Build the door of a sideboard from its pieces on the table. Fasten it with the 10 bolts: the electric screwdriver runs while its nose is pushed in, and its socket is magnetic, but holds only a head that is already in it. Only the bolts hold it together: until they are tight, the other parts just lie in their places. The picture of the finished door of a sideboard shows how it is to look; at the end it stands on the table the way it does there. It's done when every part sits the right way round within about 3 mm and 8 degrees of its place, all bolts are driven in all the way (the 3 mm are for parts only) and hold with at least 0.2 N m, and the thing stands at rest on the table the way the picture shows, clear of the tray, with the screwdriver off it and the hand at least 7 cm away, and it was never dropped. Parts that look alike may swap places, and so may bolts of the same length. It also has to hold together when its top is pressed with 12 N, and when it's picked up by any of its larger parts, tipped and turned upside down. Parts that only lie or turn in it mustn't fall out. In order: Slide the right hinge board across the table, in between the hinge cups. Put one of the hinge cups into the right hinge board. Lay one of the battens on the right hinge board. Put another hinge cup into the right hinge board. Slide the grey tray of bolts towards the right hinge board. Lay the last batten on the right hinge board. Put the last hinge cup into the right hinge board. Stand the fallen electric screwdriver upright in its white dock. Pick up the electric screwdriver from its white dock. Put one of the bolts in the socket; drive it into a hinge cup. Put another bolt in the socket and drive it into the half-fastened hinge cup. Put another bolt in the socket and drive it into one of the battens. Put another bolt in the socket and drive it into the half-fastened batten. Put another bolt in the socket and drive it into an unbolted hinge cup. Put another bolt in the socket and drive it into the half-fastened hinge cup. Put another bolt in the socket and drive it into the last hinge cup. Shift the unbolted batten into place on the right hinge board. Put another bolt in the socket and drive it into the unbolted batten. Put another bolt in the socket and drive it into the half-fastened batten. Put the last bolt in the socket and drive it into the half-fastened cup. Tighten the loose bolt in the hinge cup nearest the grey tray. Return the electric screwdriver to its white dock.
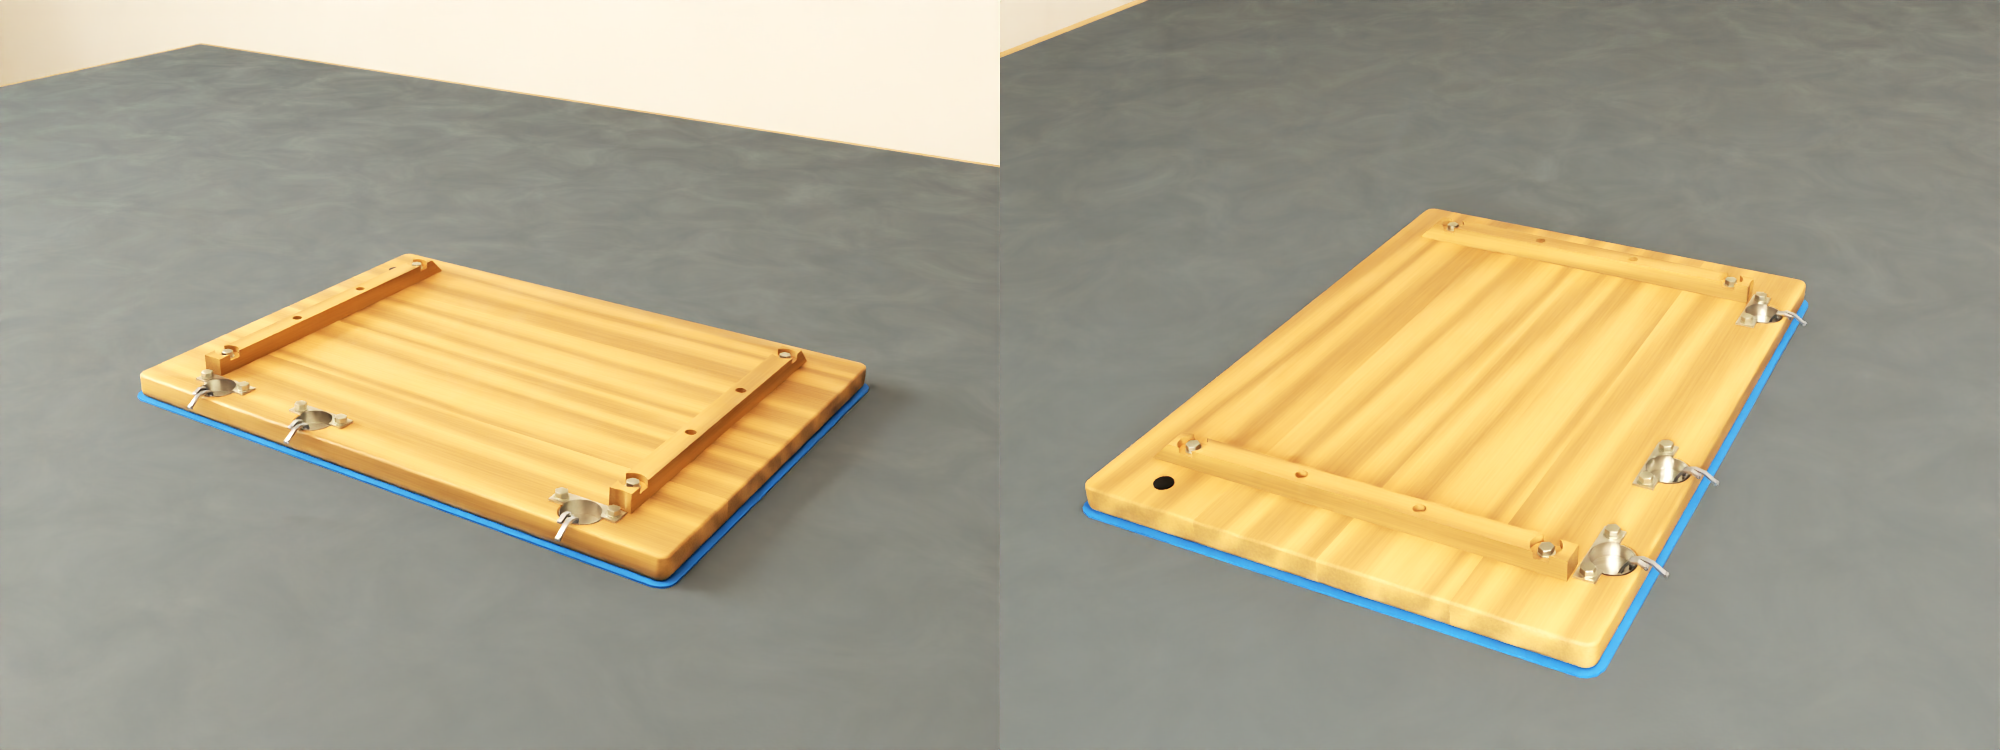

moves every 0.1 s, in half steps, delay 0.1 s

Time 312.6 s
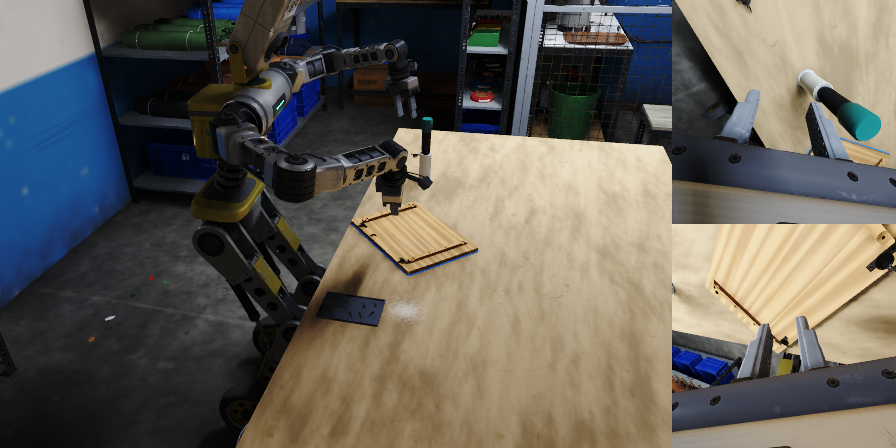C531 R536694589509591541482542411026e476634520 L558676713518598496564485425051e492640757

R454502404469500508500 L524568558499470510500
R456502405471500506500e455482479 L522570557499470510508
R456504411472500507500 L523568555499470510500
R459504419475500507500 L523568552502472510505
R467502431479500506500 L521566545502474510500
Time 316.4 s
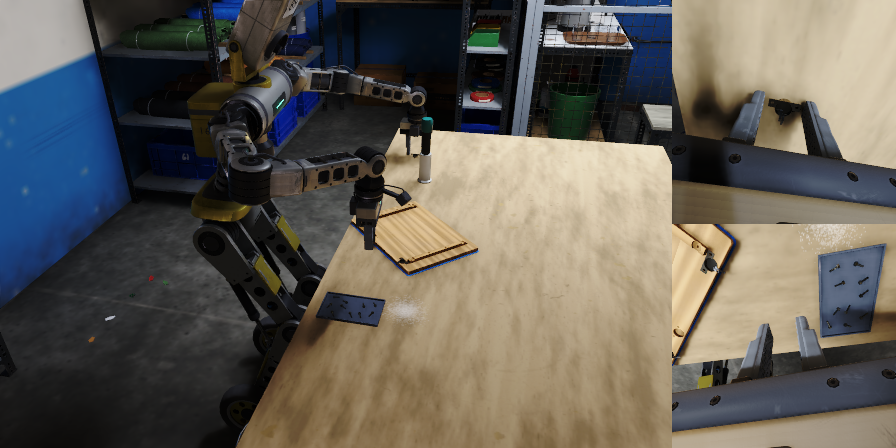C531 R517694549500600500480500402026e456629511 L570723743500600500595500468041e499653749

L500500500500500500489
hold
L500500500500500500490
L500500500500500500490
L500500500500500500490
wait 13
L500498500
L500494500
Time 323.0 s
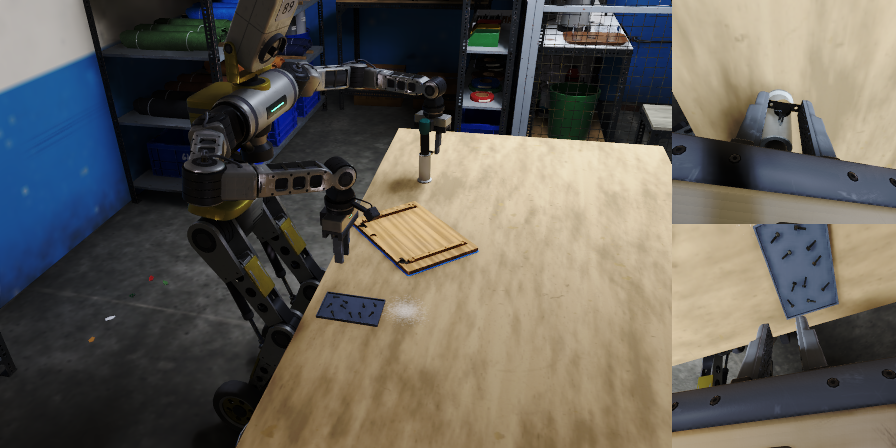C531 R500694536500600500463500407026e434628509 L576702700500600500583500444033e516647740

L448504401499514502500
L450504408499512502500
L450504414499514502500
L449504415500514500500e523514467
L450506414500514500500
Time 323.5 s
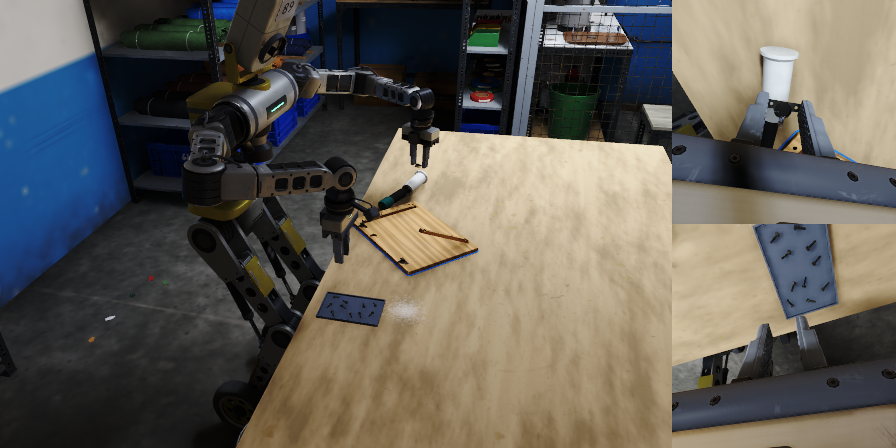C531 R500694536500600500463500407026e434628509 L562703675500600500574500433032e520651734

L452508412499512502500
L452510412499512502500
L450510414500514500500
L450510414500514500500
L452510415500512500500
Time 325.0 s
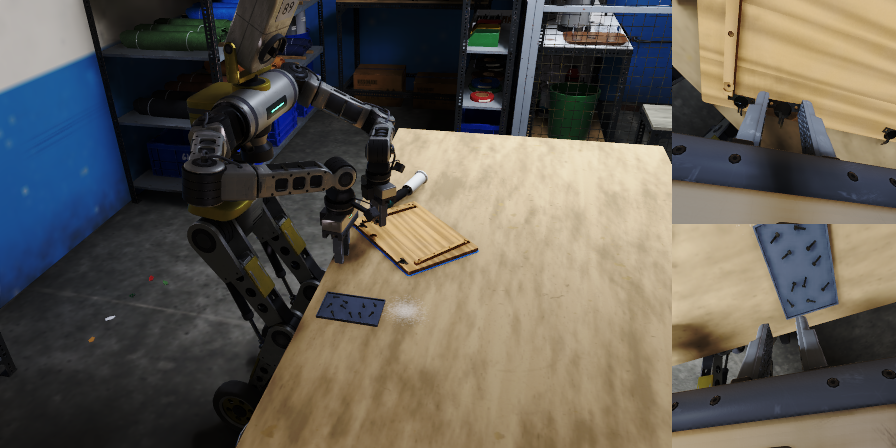C531 R500694536500600500463500407026e434628509 L525714605500600500546500411032e531668677

L487506478497504500500
L494502489
L497500497500500500500
hold
L500500500
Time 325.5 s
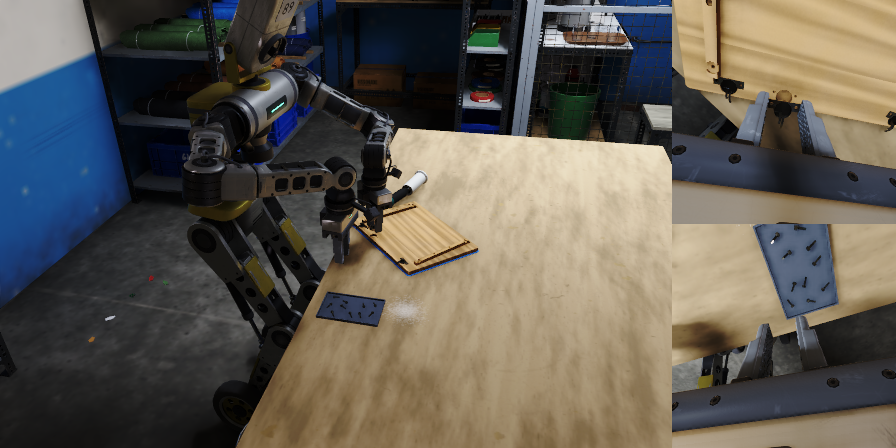C531 R500694536500600500463500407026e434628509 L523715602500600500545500411032e530668674

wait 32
L504500501501500498500
L512500505501500496500
L523500510501500493500
L534502516502500489500
L541504520503500487500
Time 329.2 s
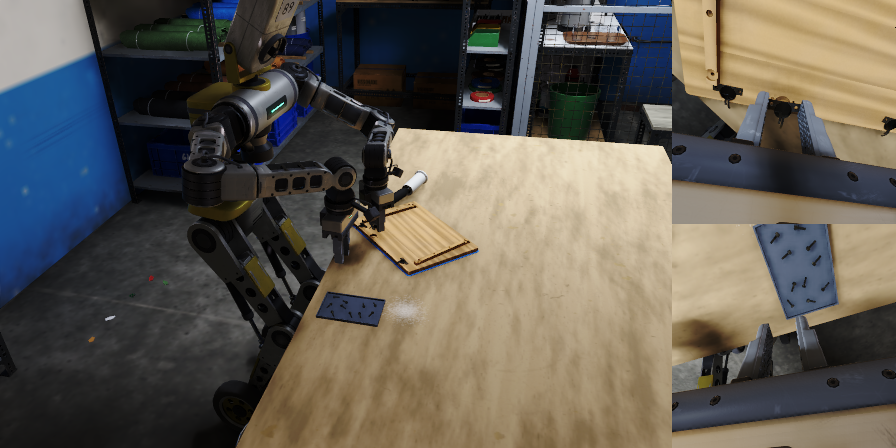C531 R500694536500600500463500407026e434628509 L527715604504600501545499411032e531667676

L541506520503502487500
L539510519502500486500
L536510516502500486500e507488514
L528510511502500491500
L516510506501500496500
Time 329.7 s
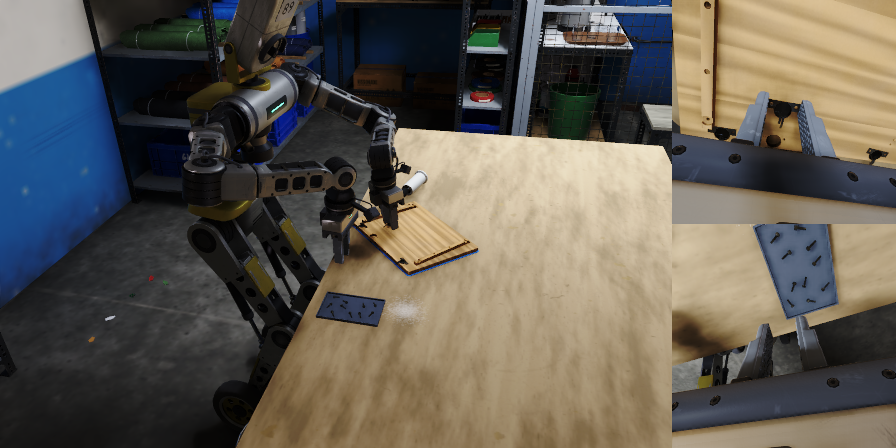C531 R500694536500600500463500407026e434628509 L537717609516599503544496410032e533665679

L506510502
L502506501
L500504500
hold
hold
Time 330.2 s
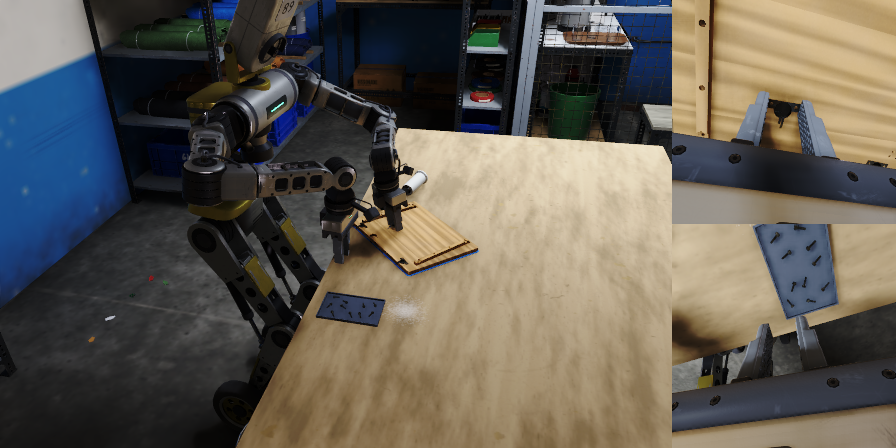C531 R500694536500600500463500407026e434628509 L539719610518598504544495410032e533665680

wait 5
L500502500
L500504500
L500506500
L500506500
L500506500
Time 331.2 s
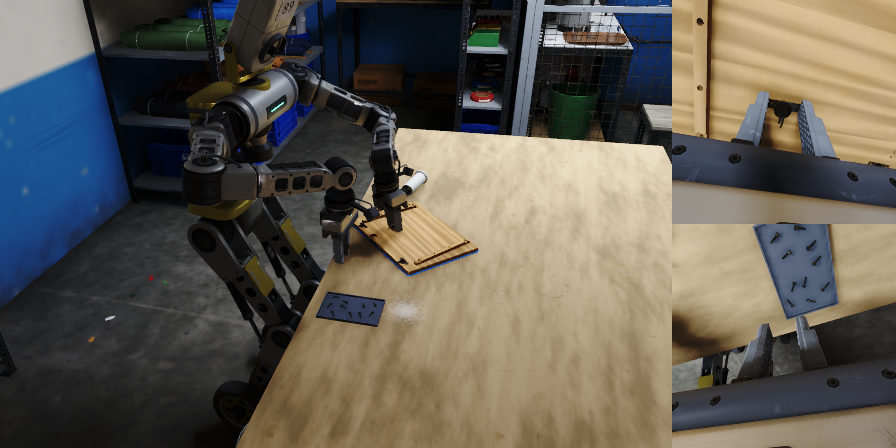C531 R500694536500600500463500407026e434628509 L539720610518598504544495410032e532665680

L500500500
hold
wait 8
L500500500500500500514
L500500500500500500509
hold
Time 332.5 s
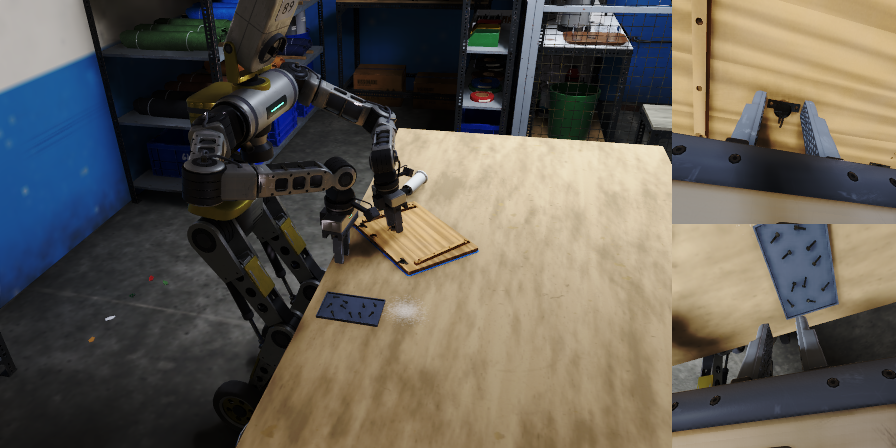C531 R500694536500600500463500407026e434628509 L539720610518598504544495410044e532665680

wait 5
L499498502
L499494502
L500490500500500500506
L500484500499500504500
L500480500498500509507
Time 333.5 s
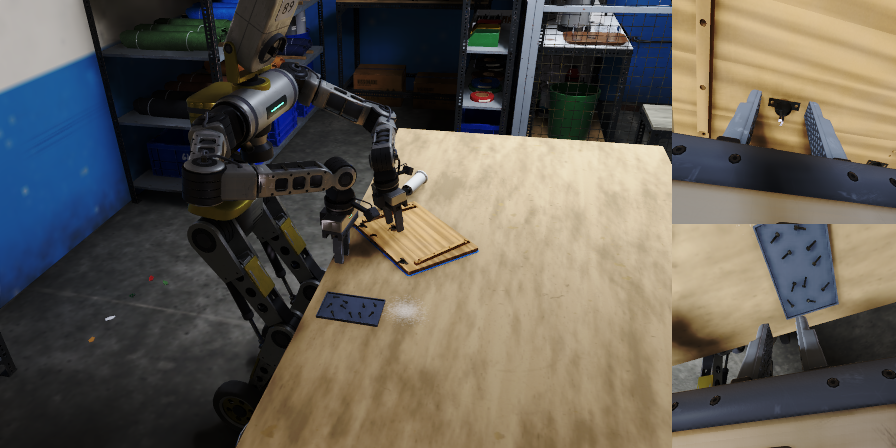C531 R500694536500600500463500407026e434628509 L539718610517598504544496410047e533665680

L500476500498498511500
L500474500498498514510
L500474503498498514500
L500478503498498514500
L500484500498500511500
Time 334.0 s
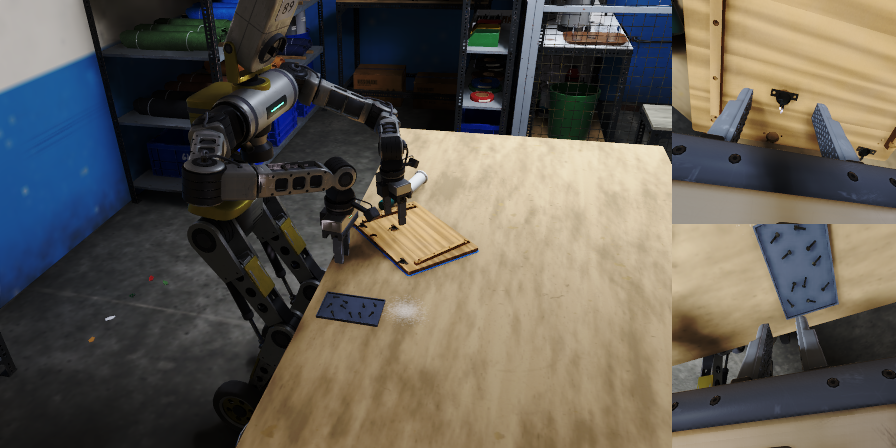C531 R500694536500600500463500407026e434628509 L538712610505600501546499411064e534663681

L500490500499500507500
L500494500
hold
hold
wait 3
L500500500499500502500
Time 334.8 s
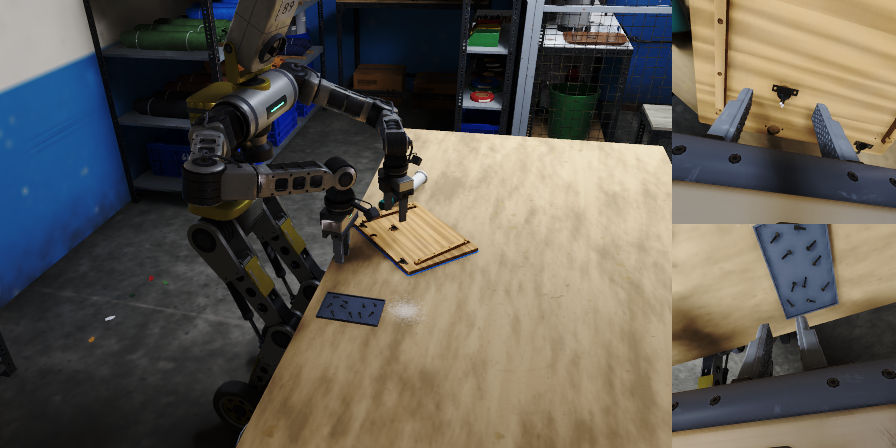C531 R500694536500600500463500407026e434628509 L538710610501600501546500411064e534662681

hold
hold
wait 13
L500498500
L500494500
L500492500
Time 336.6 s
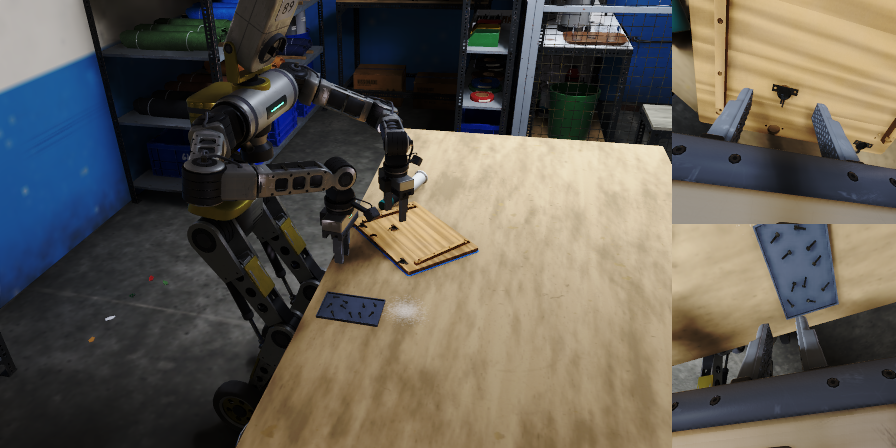C531 R500694536500600500463500407026e434628509 L539709610500600500546500411064e534662682

hold
L500500500
L501502498
L500504497
L498508499
L500508500
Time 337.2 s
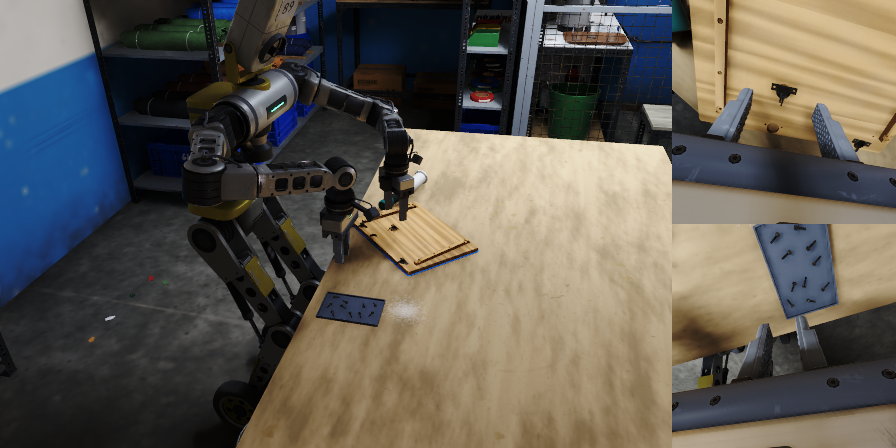C531 R500694536500600500463500407026e434628509 L539709610500600500546500411064e534662681

L502504501
hold
hold
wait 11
L500502500500500500493
L500508500
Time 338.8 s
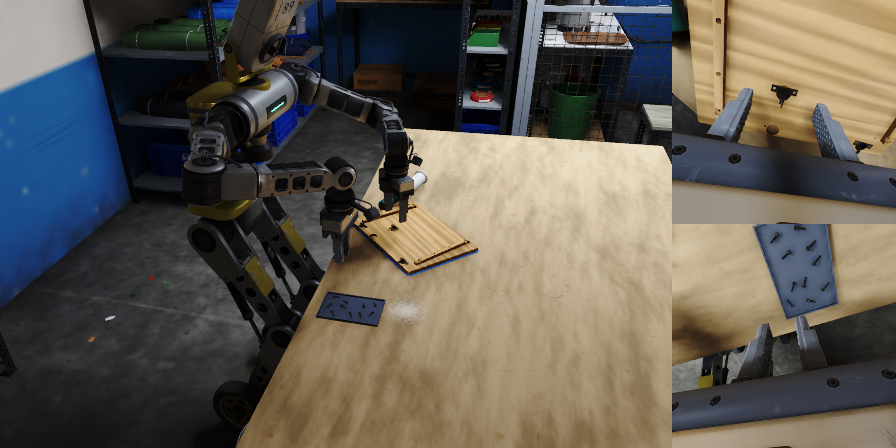C531 R500694536500600500463500407026e434628509 L539710610500600500546500411062e534662681

L498516499500502500483
L498526499
L500532500
L499532502
L500526500
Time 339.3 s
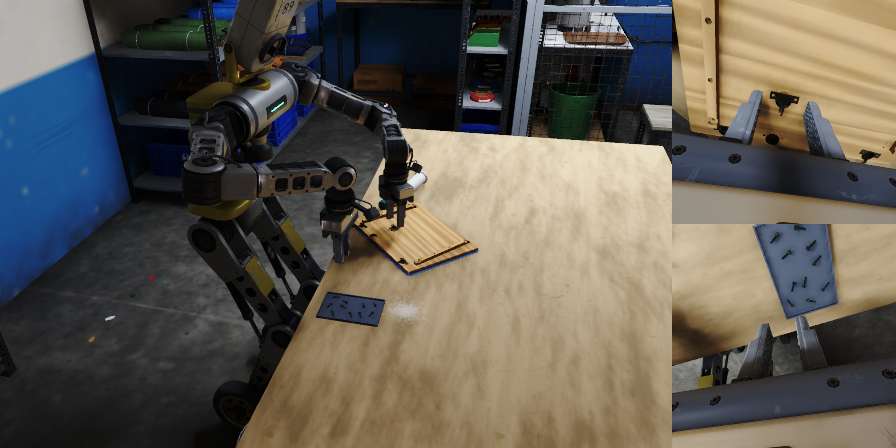C531 R500694536500600500463500407026e434628509 L538716610500600500545500411045e533664681

L500518500
L500512500
hold
hold
L500500500500498500485
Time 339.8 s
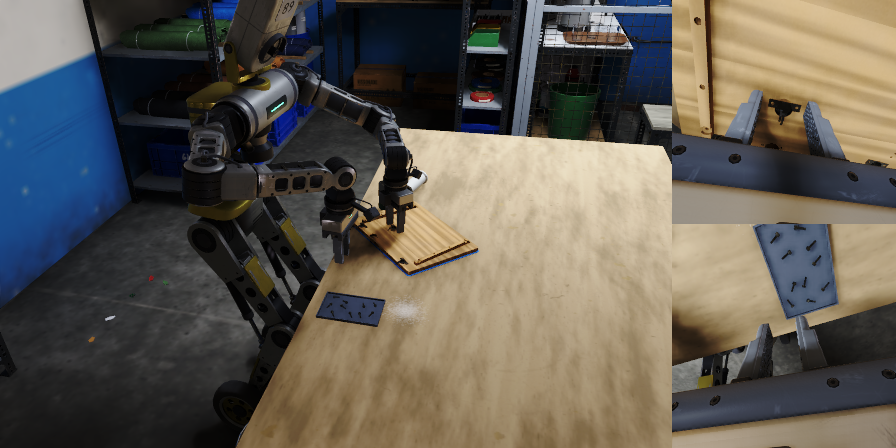C531 R500694536500600500463500407026e434628509 L538720610500600500545500411045e532666682

hold
hold
L500500500500500500496
L500500500500502500490
L500500500500502500490
